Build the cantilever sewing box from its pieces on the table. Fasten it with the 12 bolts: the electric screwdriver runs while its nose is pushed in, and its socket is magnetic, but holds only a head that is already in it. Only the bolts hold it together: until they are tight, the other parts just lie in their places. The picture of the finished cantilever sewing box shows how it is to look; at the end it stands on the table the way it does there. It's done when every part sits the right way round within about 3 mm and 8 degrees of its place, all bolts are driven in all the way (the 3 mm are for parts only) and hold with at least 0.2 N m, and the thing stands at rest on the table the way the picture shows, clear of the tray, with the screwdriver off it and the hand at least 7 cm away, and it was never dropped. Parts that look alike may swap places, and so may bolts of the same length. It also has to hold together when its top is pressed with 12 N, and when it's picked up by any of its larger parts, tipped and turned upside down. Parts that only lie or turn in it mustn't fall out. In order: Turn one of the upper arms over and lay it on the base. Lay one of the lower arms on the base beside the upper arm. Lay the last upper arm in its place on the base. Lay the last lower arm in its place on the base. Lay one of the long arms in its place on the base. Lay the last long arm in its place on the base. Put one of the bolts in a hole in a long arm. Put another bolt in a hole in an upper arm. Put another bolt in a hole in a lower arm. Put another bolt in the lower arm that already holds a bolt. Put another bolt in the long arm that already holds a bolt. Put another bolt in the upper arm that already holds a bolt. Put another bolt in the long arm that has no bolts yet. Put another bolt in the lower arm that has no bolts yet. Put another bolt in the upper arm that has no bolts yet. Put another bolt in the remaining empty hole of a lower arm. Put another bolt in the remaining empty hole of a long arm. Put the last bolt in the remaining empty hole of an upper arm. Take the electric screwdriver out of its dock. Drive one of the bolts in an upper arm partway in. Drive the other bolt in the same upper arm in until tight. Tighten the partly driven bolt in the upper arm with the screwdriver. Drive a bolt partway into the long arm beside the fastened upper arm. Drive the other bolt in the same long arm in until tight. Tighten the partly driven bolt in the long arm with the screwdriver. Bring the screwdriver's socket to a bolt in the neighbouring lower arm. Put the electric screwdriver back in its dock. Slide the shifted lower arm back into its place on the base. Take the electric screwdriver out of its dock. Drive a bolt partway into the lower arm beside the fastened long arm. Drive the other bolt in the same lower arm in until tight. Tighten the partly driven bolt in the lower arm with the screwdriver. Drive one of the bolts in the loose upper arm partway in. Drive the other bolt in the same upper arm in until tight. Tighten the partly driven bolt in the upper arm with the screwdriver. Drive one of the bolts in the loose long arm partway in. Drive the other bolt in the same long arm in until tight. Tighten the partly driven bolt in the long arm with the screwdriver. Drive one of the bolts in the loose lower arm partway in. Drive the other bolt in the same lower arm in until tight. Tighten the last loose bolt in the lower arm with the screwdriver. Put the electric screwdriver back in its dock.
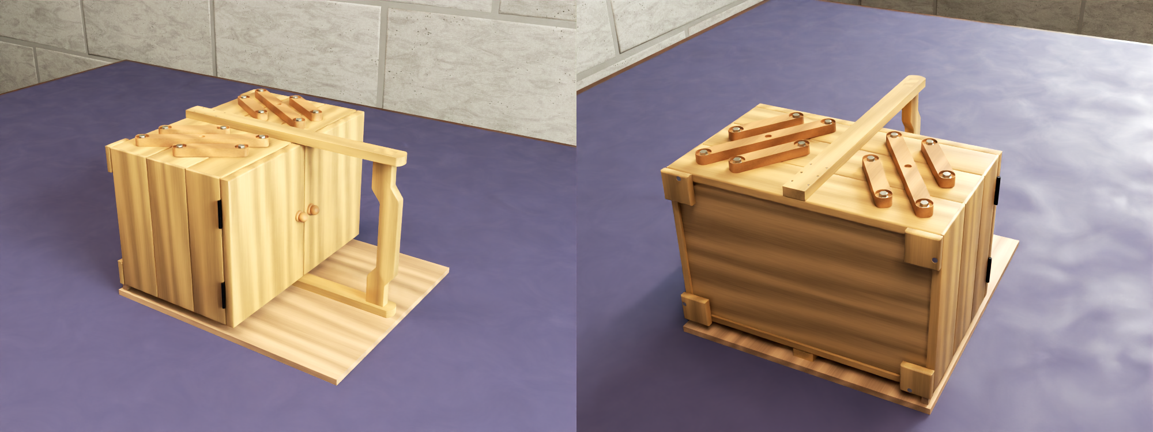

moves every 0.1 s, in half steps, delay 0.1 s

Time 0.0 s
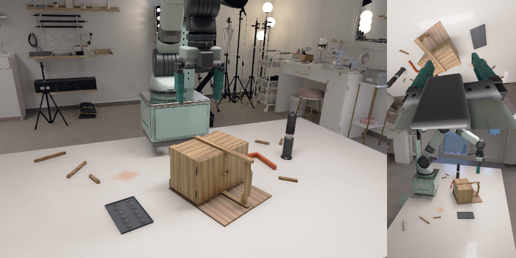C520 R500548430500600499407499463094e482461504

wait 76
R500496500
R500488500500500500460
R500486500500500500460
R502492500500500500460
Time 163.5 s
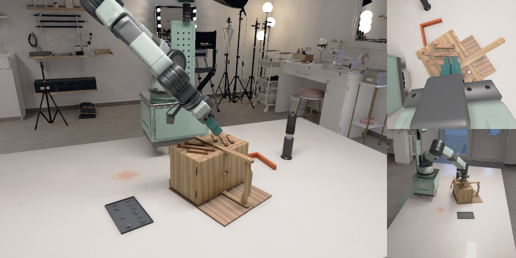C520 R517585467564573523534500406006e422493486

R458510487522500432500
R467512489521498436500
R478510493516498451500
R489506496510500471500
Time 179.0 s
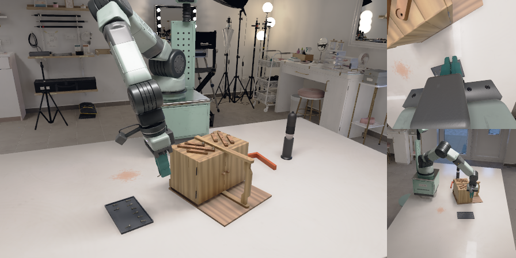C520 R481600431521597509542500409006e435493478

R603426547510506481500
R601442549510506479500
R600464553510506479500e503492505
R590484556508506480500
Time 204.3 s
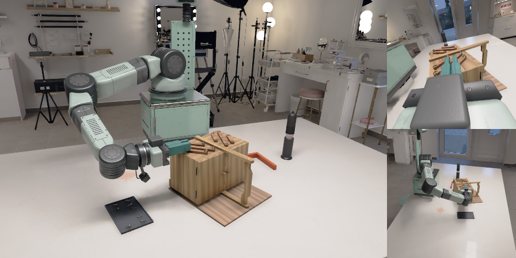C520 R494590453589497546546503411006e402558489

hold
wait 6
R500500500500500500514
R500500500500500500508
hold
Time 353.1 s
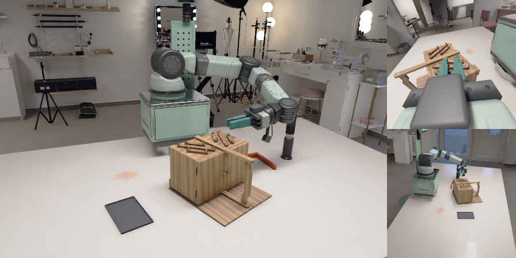C520 R528582484407514467466496594014e557551576

R560462511511488469540
R580482519515486458540
R594498524521484454535
R594508528522482454500
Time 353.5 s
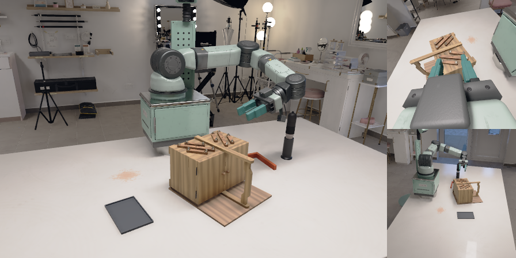C520 R542575487417539461457497590052e556534580

R597512538526480451500
R598512544528480453500
R598510552529482455500
R595508559529482457500e476434501
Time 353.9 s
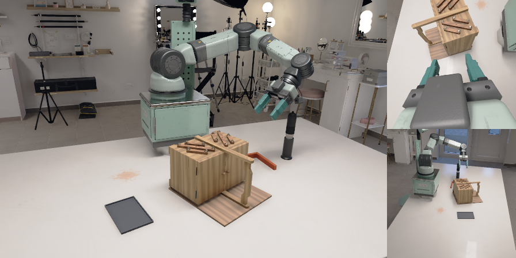C520 R562578495441571462443498582066e552516582

R593508567531482456500
R590506572534482458500
R587506577534482460500
R586504583536480461500
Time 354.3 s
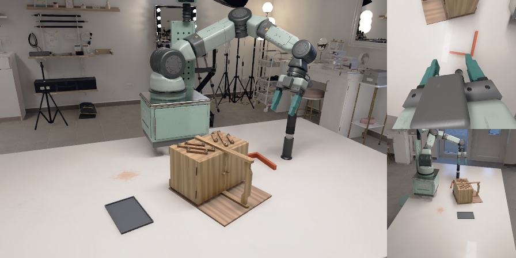C520 R582579509472593475432499574066e546502581

R578502583535482465500e480456484
R566500573532484470500
R543502554522490479500
R521502528512494489500
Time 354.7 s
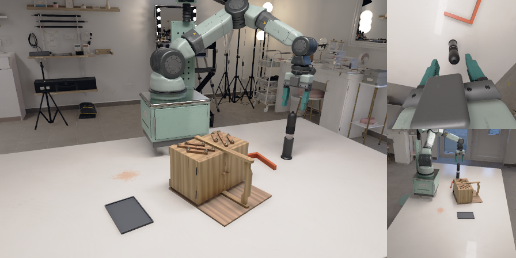C520 R598579526497600496423500564066e542492578

R509502512
R502500502502500498500
hold
hold
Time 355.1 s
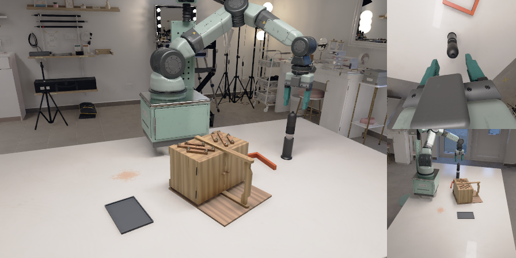C520 R599580528500600500422500563066e541490577

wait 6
R500504500500500500490
R498510498
R494520499
R492530502
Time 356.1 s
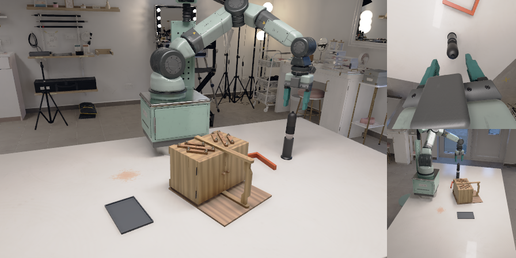C520 R599581528500600500422500563064e541491577

R494542501
R498550498e517526502
R500556498
R500558498
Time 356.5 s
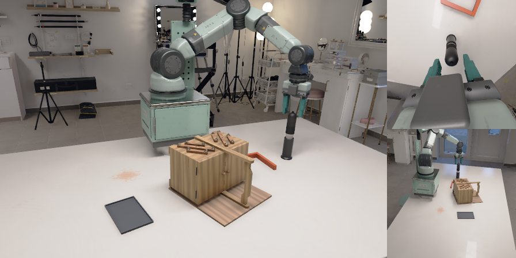C520 R598589528500600500422500563056e544494577

R500554498
R500548500
R500536500
R500526500
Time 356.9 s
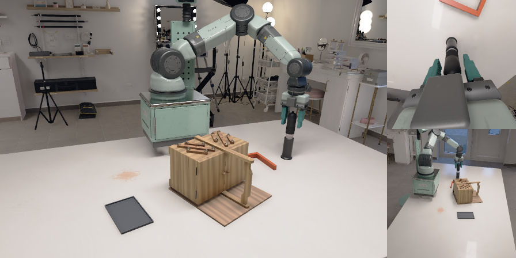C520 R598601528500600500422500563056e547500576

R500518500
R500510502
hold
R500502500
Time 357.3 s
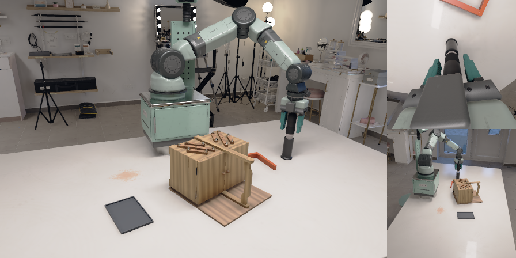C520 R598605528500600500422500563056e549502576

R500502500500500500460
R500502500500500500460
R500500500500500500460
R500500500500500500460
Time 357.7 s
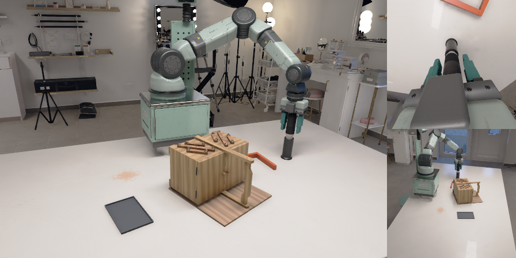C520 R598605528500600500422500563046e549502576

R500500498500500500465
hold
hold
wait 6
R500498500
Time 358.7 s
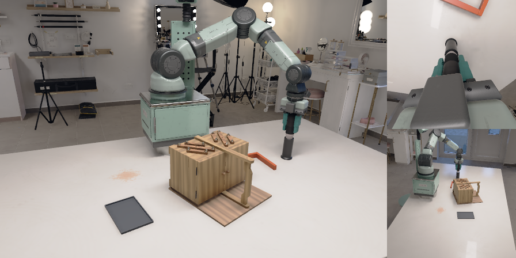C520 R598605528500600500422500563035e549502575

R500494500
R500484500e495498507
R502460500
R502436502
R502420500
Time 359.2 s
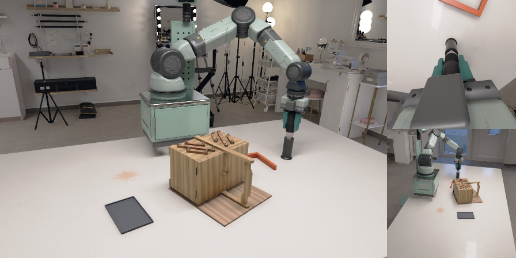C520 R598602528500600500422500563035e548501576

R502416502
R502414502e474464504
R500412500
R494414491500498500500
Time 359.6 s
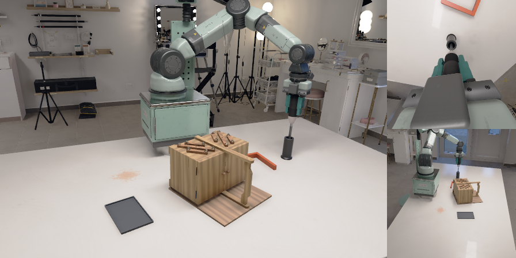C520 R598582528500600500422500563035e541490577

R488410476500496500500
R472414447500492500500
R458420421500488500500e478458458
R445438408500486500500
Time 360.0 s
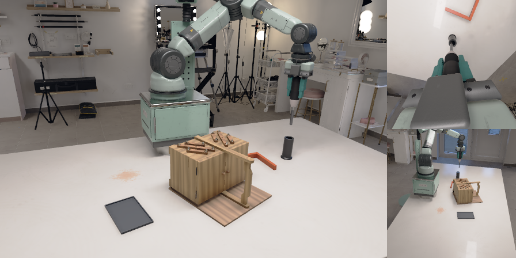C520 R595566522500600500420500561035e536482573

R435458404500484500500
R430480405500484500500
R429492411500484500500e487478452
R426498418500484500500
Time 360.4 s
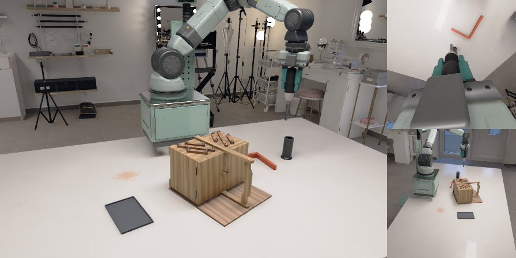C520 R582557503501600500414500551035e532474563

R423498423498484500500
R421498430498484500500
R416498435500484502500
R415498439500484502500e477482462
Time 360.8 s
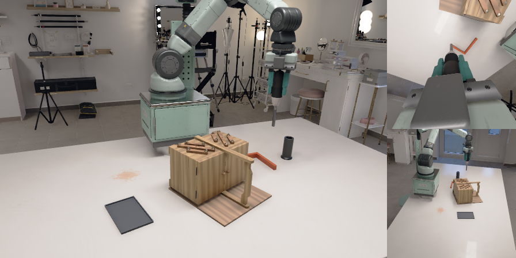C520 R566557486501600500409501540035e528469553

R414496444500484500500
R411496448500484500500
R412498454498486500500
R414504462498486500500
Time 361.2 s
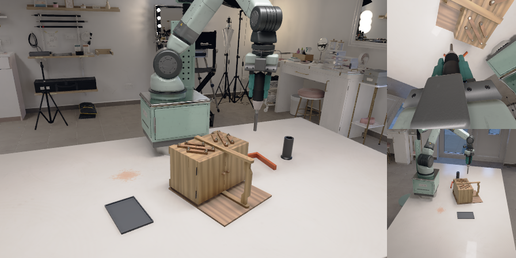C520 R547557474500600500404500529035e522465544

R422510470500486500500e478488474
R447514483500490502500
R471514490
R489510496
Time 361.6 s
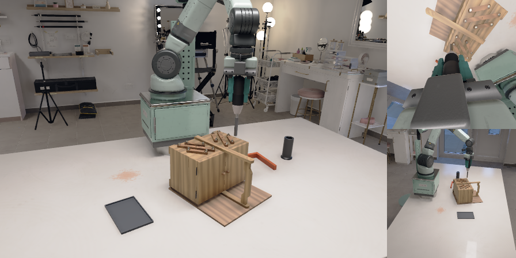C520 R531559468500600500402500520035e517462539

hold
hold
hold
hold
R500498500
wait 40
R501500504
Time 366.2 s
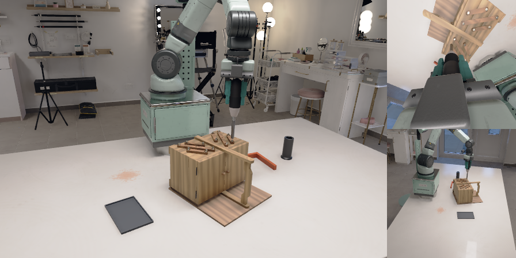C520 R530560467500600500402500520035e517463538

R502502508
R502502510
R502504508
R500506508
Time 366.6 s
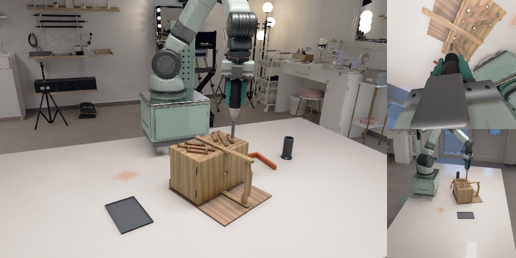C520 R530561469500600500402500520035e517462539

R501506506
R501504504
R500504502
R500504500
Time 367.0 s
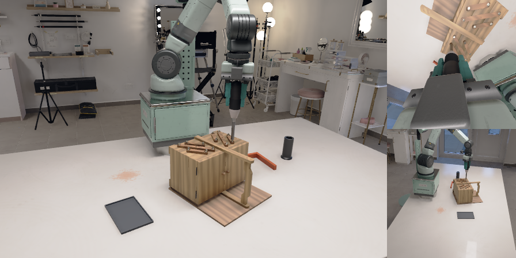C520 R530563470500600500402500520035e517462539

R500502500
R500502500
R502502502
hold
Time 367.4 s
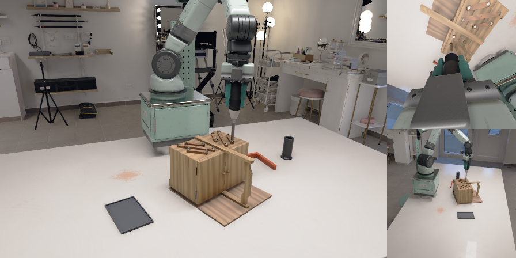C520 R530563470500600500402500520035e517463539

hold
R502506500
R502510500
R502512500
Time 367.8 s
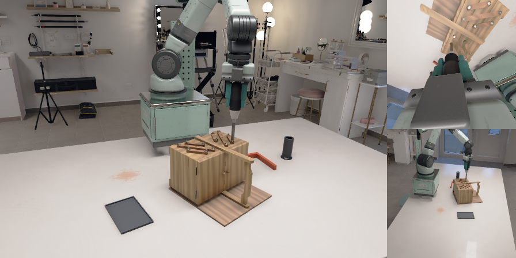C520 R530564470499600500402499520035e517463539

R500510500
R502508500
hold
R500506500
